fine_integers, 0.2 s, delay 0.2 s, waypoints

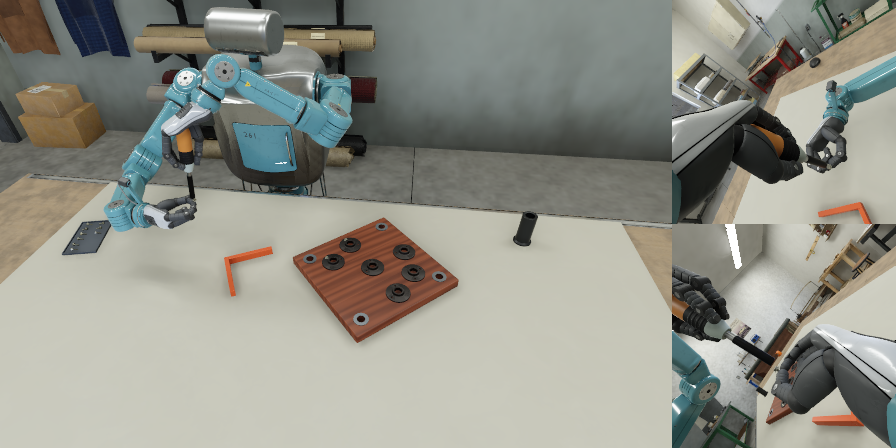R 596 -24 956, -56 81 16, 82 57 0, 0, tips 18 40 106, 19 54 107, 7 45 64. L 604 -20 1077, 12 -6 -99, -67 73 -12, 21, tips 15 -22 125, 25 -59 126, 6 -57 126. Base. Camera 1351 481 1550, -76 -16 -63, -18 98 -3
59625,-2432,95582,-6778,-12946,-8003,0,1815,3979,10562,1894,5366,10723,654,4505,6435,60433,-2045,107716,-11154,28333,-1470,2120,1514,-2206,12475,2469,-5937,12596,610,-5715,12577,0,0,0

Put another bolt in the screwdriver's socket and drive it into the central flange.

59564,-2474,95614,-6809,-12995,-7937,0,1824,4147,10393,2004,5061,10557,652,4507,6452,59882,-2085,107520,-10937,28421,-1482,606,1700,-3588,12248,2217,-4915,12211,594,-5391,12460,0,30,1
